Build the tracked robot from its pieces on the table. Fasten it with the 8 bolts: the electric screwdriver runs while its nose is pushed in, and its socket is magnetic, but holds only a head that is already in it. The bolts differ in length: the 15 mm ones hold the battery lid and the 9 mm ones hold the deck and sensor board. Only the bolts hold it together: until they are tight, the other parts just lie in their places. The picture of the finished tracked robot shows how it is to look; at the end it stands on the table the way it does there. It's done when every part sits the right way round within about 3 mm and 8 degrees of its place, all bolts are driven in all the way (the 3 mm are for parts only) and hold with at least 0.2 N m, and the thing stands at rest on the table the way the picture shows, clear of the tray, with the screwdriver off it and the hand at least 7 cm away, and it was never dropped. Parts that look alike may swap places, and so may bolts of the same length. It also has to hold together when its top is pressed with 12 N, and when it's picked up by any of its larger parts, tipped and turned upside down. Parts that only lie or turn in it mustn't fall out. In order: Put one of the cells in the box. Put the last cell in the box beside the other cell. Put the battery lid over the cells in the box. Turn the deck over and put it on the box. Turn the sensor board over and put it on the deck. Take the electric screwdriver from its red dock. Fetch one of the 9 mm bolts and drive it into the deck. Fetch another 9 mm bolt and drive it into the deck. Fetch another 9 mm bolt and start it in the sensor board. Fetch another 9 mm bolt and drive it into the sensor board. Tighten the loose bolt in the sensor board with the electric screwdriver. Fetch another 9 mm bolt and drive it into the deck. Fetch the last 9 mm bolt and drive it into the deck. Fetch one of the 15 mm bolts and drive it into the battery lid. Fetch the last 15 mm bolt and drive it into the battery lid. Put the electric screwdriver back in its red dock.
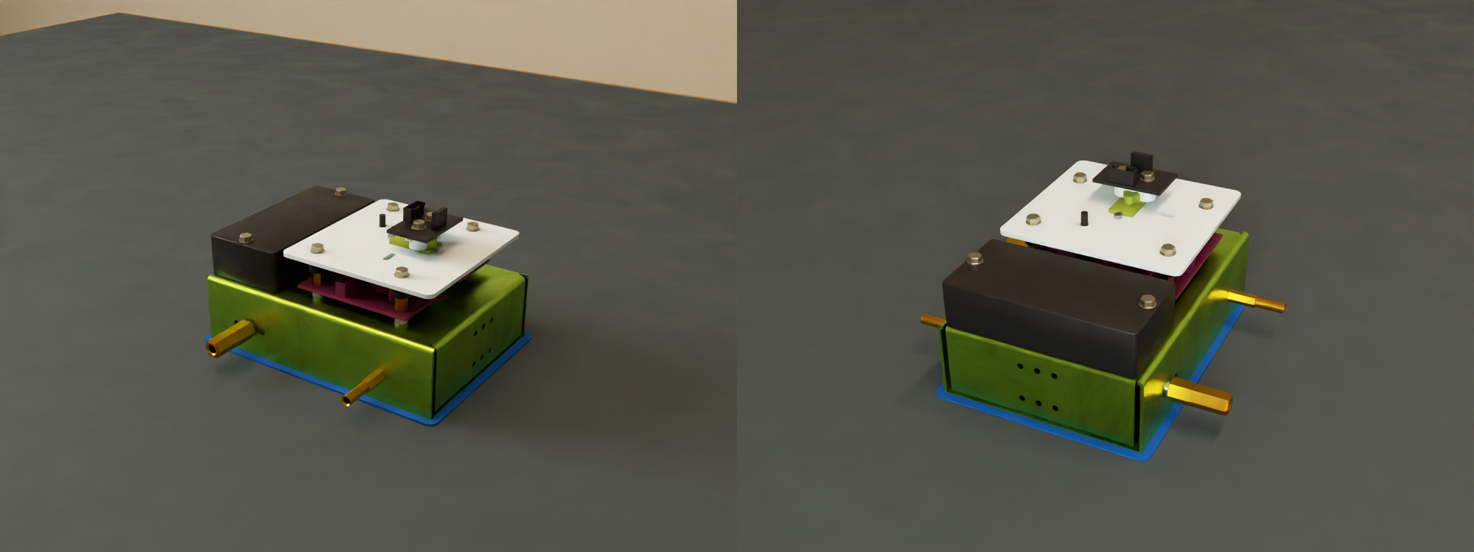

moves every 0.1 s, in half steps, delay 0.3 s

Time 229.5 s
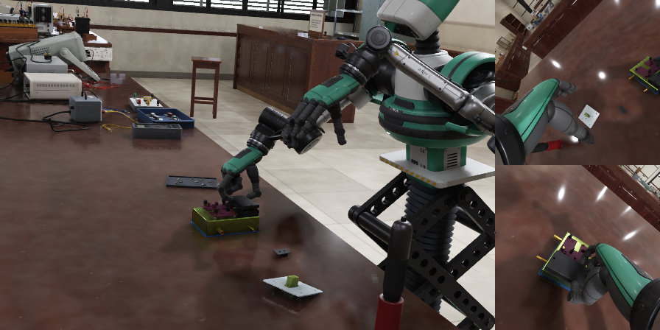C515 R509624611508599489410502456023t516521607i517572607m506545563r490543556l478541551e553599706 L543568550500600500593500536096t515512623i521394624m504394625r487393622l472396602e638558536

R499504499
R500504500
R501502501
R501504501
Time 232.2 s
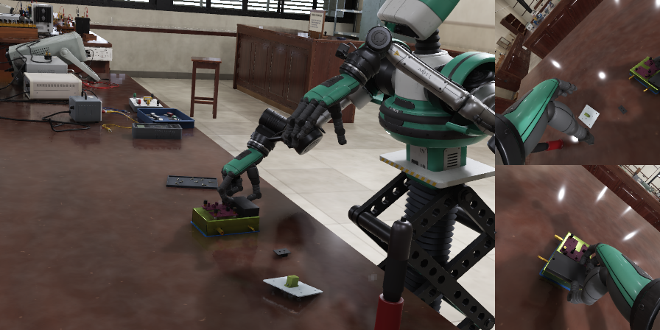C515 R509625611508599489410502456023t516521607i517572607m506545563r490543556l478541551e553599706 L543568550500600500593500536096t515512623i521394624m504394625r487393622l472396602e638558536

Rt499496501i499503500
Rt500498500m500499504r500499504l500499503
Rt501499500m500498507r500498506l500498505
Ri500501500m500498508r500498506l501498505
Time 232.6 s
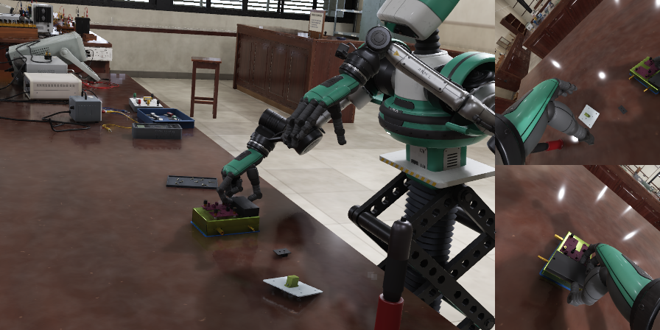C515 R509625611508599489410503456028t515518607i517575608m506545563r490543556l478541551e553599706 L543568550500600500593500536096t515512623i521394624m504394625r487393622l472396602e638558536

Rm500500505r500499504l500499504
R501498501
R500492503l500500501
R497484506m500500501r500500501l500500501
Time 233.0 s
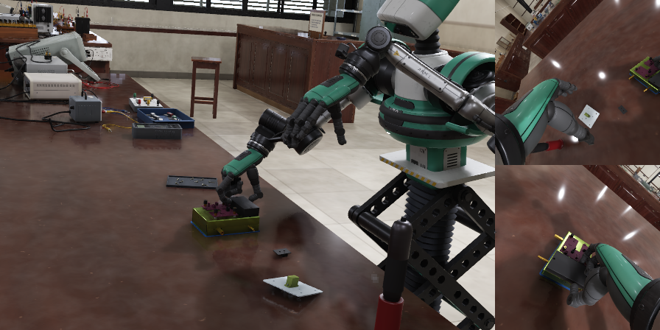C515 R509625611508599489410502456030t516515607i516577608m506543569r490541562l479539556e553599706 L543568550500600500593500536096t515512623i521394624m504394625r487393622l472396602e638558536

R492478515m500500502r500500502l500500501
R487480533l500500502
R480486546
R477488551m500500501r500500501
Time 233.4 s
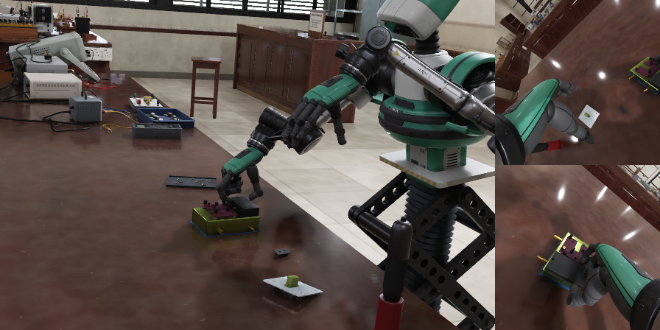C515 R509624612508599489410502456031t516515607i516578608m506544572r490540564l479539558e553599706 L543568550500600500593500536096t515512623i521394624m504394625r487393622l472396602e638558536

R478490544
R483492532
R491496519
R495498510
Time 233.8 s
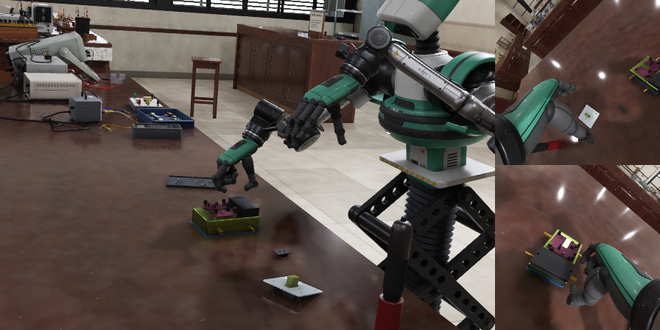C515 R505620621508599489410502456031t516515607i516578608m506544574r490540566l479539560e552598715 L543568550500600500593500536096t515512623i521394624m504394625r487393622l472396602e638558536

hold
hold
hold
hold
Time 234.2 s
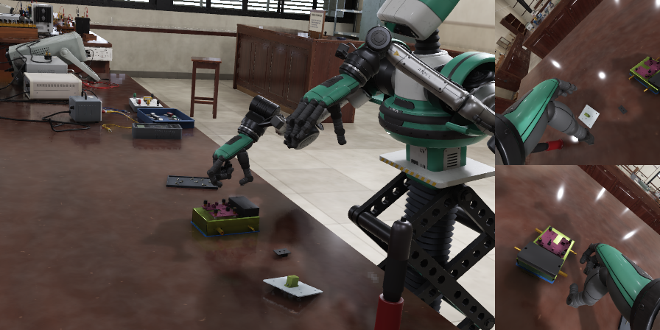C515 R503619625508599489410502456030t516515607i516578608m506544574r490540566l479539560e552597717 L543568550500600500593500536096t515512623i521394624m504394625r487393622l472396602e638558536

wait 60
Li501500500r500507501l500501501
Li502500500m501500500r500533498l502518507
Lm502500500r502561474l505549500
Li502500500r502555453l507562474
Lr504531452l505543454
Lr502507473
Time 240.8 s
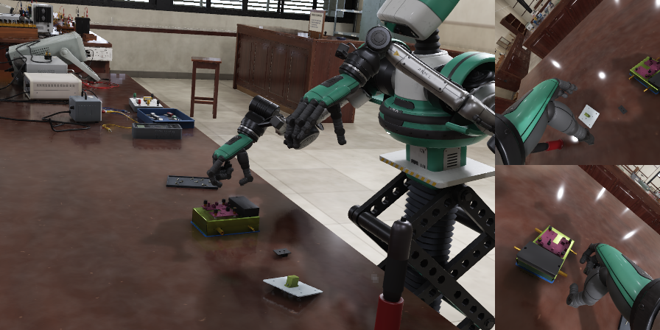C515 R503619625508599489410502456030t516515607i516578608m506544574r490540566l479539560e552597717 L543568550500600500593500536096t515512623i522395624m504394625r487405623l472400605e638558536

Ll501500480
Lr500500495
Lr500499495l501500496
Ll500500498
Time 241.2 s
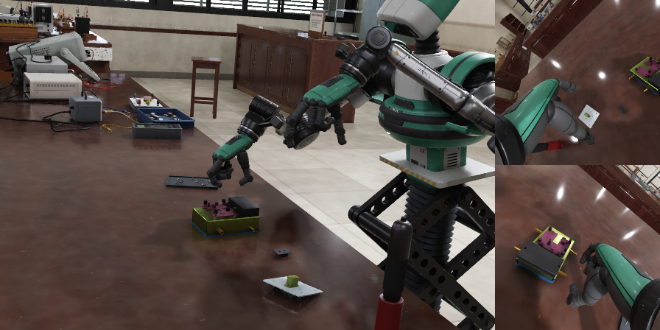C515 R503619625508599489410502456030t516515607i516578608m506544574r490540566l479539560e552597717 L543568550500600500593500536096t515512623i524395624m506394625r490460572l478461567e638558536

hold
hold
hold
hold
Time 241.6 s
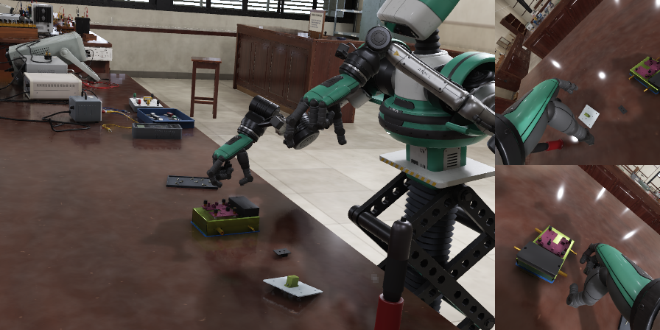C515 R503619625508599489410502456030t516515607i516578608m506544574r490540566l479539560e552597717 L543568550500600500593500536096t515512623i524395624m506394625r490459566l479461560e638558536

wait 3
R500498500 L500500500t500498501i500505501m500502500
R501484499 L499512493499508501500t500493501i500511501m500508500
R501468499 L498530486496518501500t500489501i500514501m500512500
R501454501 L495546477494526500500t500488501i500512500m500512500
R498448507 L493558471493532501500t500488500i500511500m500512500
R496446525 L493562469494534503500t500488500i500511500m500512500
R493446548503502500500e485478528 L494564470494536503500t500488500i500511500m500512500
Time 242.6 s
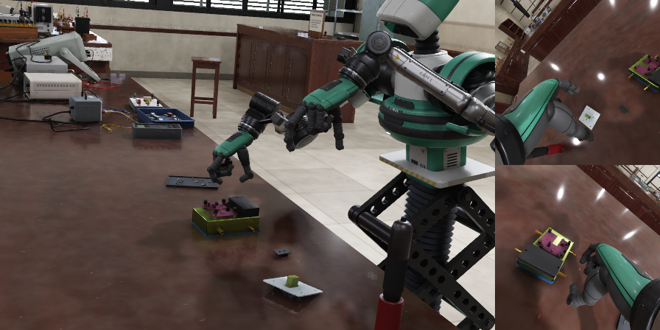C515 R503616625508599489410502456030t516515607i516578608m506544574r490540566l479539560e551597716 L543571548500600499595500530087t515505624i524406626m506401625r490459566l479461560e641558535

R488446566504504502500 L494562473493536501500t500488500i500511500m500512500
R484444577504504502500 L494562473491536503500t500489500i500511500m500512500
R484444583504502502500 L494562470491536503500t500490500i500506500m500511500
R484444586506502503500 L494564467493536501500t500492500i500504500m500505500
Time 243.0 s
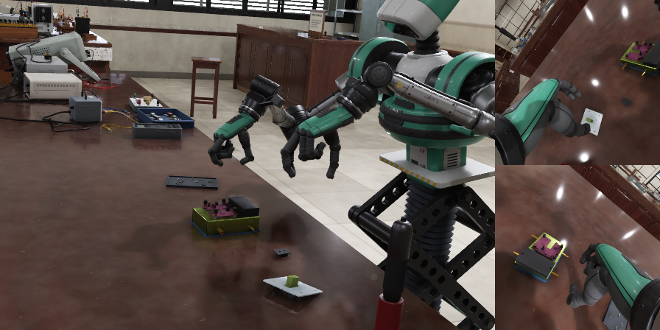C515 R502605630508599490410502456031t516515607i516578608m506544574r490540566l479539560e549593718 L541584542499600494600502505057t515491624i524420626m506417625r490459566l479461559e647559536

R484446586506504503500 L493564469493536501500t500497500m500503500
R484446583506504503500 L493564469491536503500i500502500
R484446583504504502500 L494562470491536503500t500493499i499505499m500505499r500500499l500500499
R481446586504504502500 L495560472494536503500t500499500i500500499m501500500r499500500l500501500
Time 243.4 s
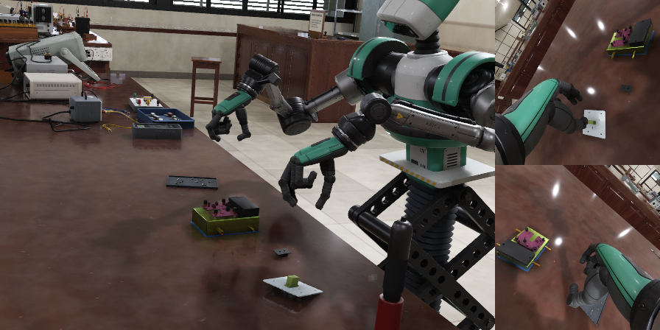C515 R499593647505600493409502459031t516515607i516578608m506544574r490540566l479539560e547589729 L540597535496599490598502478034t515478625i524429626m506430625r490459566l479461559e648562536

R481446586504504502500 L495562472493536501500i500499500r500500501l500500501
R484444583506504503500 L495562472491534503500t500502500r500500501l500500501
R487446580506504503500 L495550477493528501500
R489450573504502502500 L498534483496522501500
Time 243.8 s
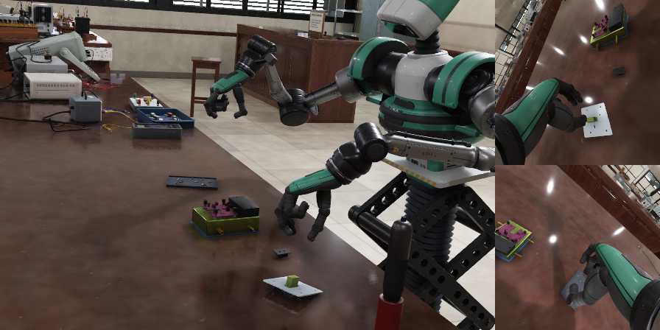C515 R495582665503600495408501461031t516515607i516578608m506544574r490540566l479539560e548583739 L538611529491599487588502453026t515473624i523433625m506433625r490460565l479461559e644568537

R491464558504502502500 L499516490496512501500
R493476539 L499504496497504500500
R496488520 L500500500
hold
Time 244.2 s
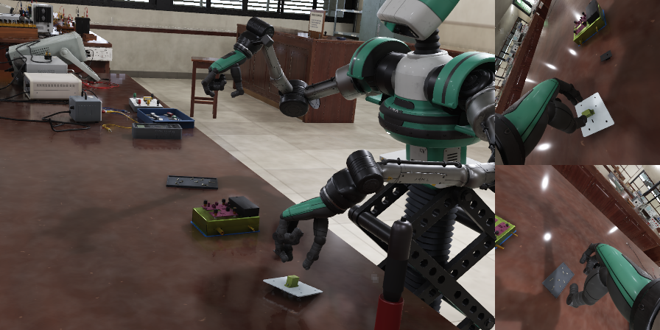C515 R492571682501600498407500464031t516515607i516578608m506544574r490540566l479539560e549578747 L537622524487598485577500436030t515475624i524431625m507430625r490460566l478461560e638573539

R500500500
hold
hold
hold
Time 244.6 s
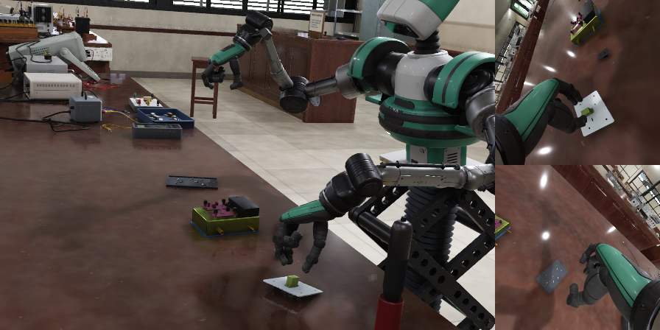C515 R491568688500600500407500464031t516515607i516578608m506544574r490540566l479539560e549576749 L537622523486598484575500434030t515475624i524431625m507430625r490460566l478461560e638573540

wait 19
L499502499
L499508499
L499510499
L499510499
L499510499
L499510499500502500500
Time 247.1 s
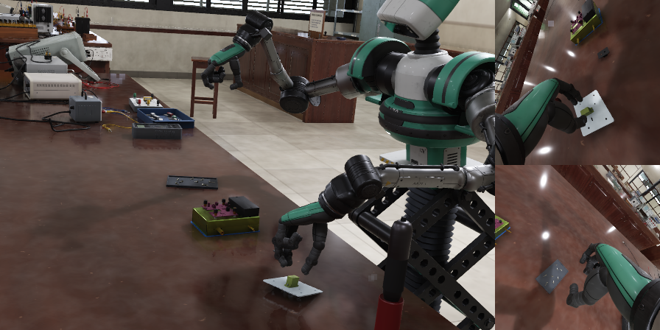C515 R491568688500600500407500464031t516515607i516578608m506544574r490540566l479539560e549576749 L537623523487598484575500434030t515475624i524431625m507430625r490460566l478461560e637573540

L499510499
L499510499
L500510497
L500510497
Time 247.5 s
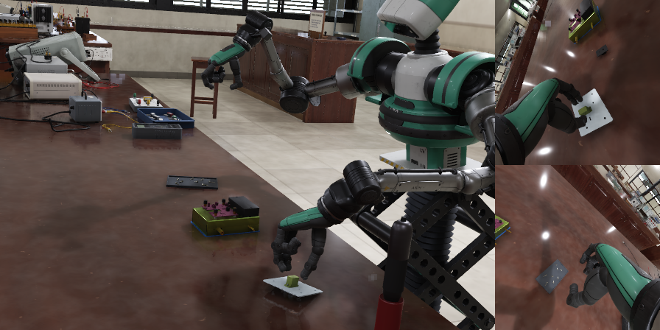C515 R491568688500600500407500464031t516515607i516578608m506544574r490540566l479539560e549576749 L536626523486598484575500434030t515475624i524431625m507430625r490460566l478461560e637574540

L499510499
L499510499
L499506499
hold
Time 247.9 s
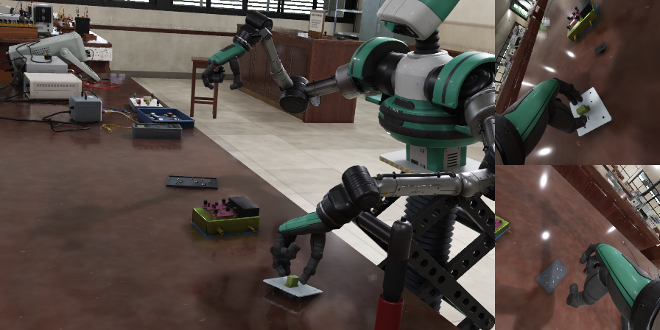C515 R491568688500600500407500464031t516515607i516578608m506544574r490540566l479539560e549576749 L536628522486598484575500434030t515475624i524431625m507430625r490460566l478461560e636576541

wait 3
Lt500495500i500505500m500505500
hold
Li500505500m500505500
Lt500496500i500505500m500505500
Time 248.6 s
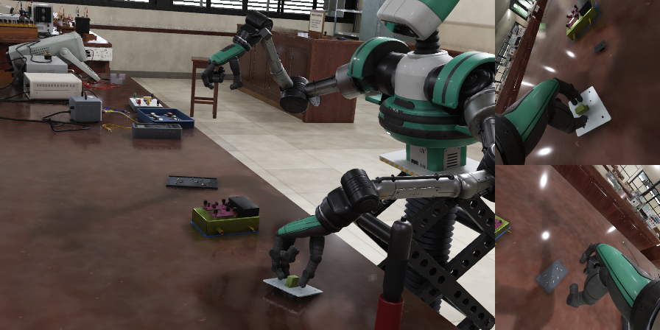C515 R491568688500600500407500464031t516515607i516578608m506544574r490540566l479539560e549576749 L536629522486598484575500434030t515475624i524431625m507431625r490460566l478461560e635576541

Li500505500m500505500
Lt500497500i500506500m500505500
Lt500497500i500506500m500505500
Lt500496500i500506500m500505500
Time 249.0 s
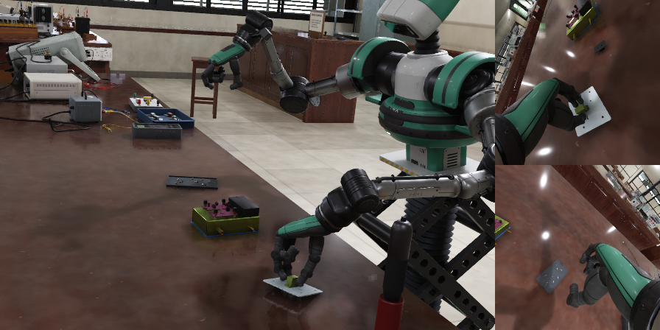C515 R491568688500600500407500464031t516515607i516578608m506544574r490540566l479539560e549576749 L536629522486598484575500434017t515469624i524438626m507437625r490460566l478461560e635576541

Li500503500m500506500
Lt500498499i499503499m499502499
Lt501491497i499505498m499504497r500500498l501500498
Lt501484495i498508497m499506496r500500497l501500497
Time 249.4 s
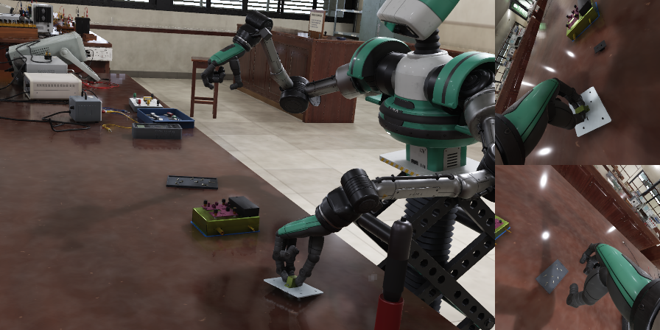C515 R491568688500600500407500464031t516515607i516578608m506544574r490540566l479539560e549576749 L536629522486598484575500434009t515467625i524444626m507443626r490460566l478461560e635576541

Lt502482494i498508497m500507497
Li498509496r500500497l501500497
Lm499508496r500500497
Lm499508496l500500498
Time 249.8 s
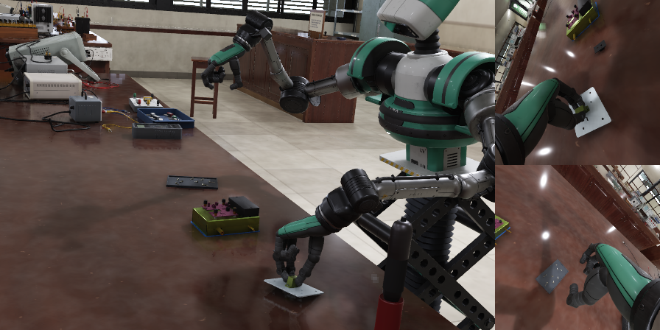C515 R491568688500600500407500464031t516515607i516578608m506544574r490540566l479539560e549576749 L536629522486598484575500434007t515466624i524444626m506444625r490460564l479461558e635576541

Lr500500497l500500498
Ll500500498
Li498509497r500500497l500499498
Ll500499498
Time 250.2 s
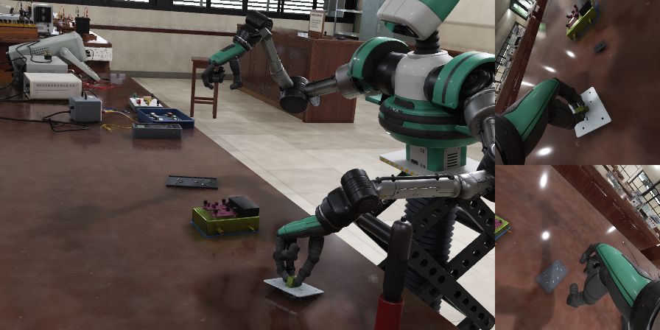C515 R491568688500600500407500464031t516515607i516578608m506544574r490540566l479539560e549576749 L536629522486598484575500434007t515466624i524444625m506444625r490460560l479461554e635576541

Lr500499498
Lt501483494l500499499
Ll500499499
Lr499499499
Ll500499499
Lr499499499
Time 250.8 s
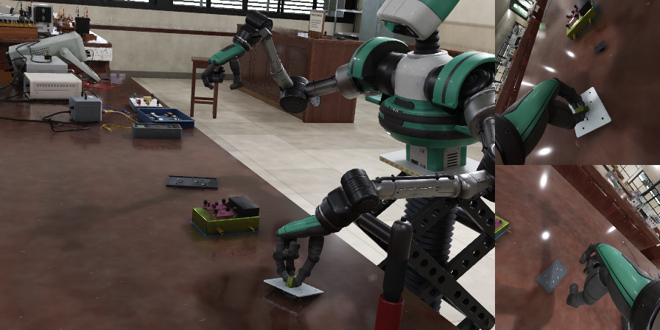C515 R491568688500600500407500464031t516515607i516578608m506544574r490540566l479539560e549576749 L536629522486598484575500434007t515466624i523444626m506444625r491459557l478459552e635576541

Lr500498499
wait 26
Lm499507497
hold
hold
hold
hold
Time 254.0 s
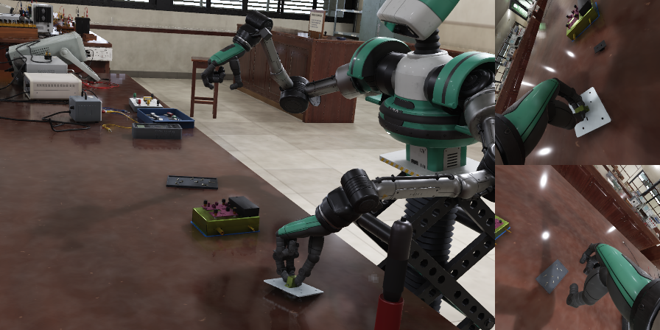C515 R491568688500600500407500464031t516515607i516578608m506544574r490540566l479539560e549576749 L536629522486598484575500434007t515466624i523444626m506444625r490457556l478458551e635576541

hold
hold
hold
Li498510496
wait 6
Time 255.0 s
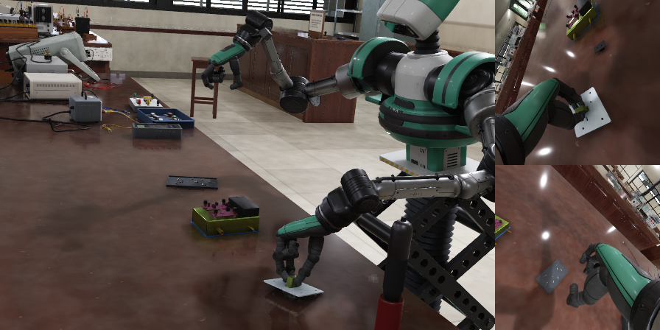C515 R491568688500600500407500464031t516515607i516578608m506544574r490540566l479539560e549576749 L536629522486598484575500434007t515466624i523444626m506444625r490457556l478458551e635576541

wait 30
Rt500500501i500501502m500500501
Rt501495509i501508511m499501514
Rt501486515i503518517m498516537
Rt499477514i503524513m499540547
Rt497479507i506515506m501554534
Rt501487502i505505501m502542514
Rt500495500i504502500m501527502 Lm500508496
Rt500498499
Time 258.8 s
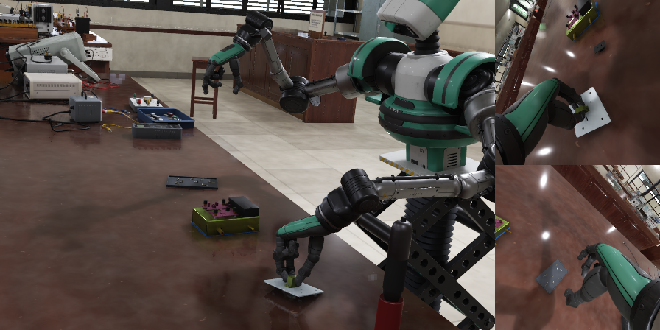C515 R491568688500600500407500464061t517502622i518598625m505558611r490540566l479539560e549576749 L536629522486598484575500434007t515466624i523444626m506444625r490457556l478458551e635576541

Lt501484494
hold
R497500494497500503500t500501501 L500494500
R489500483490498510500 L500482500e503488494
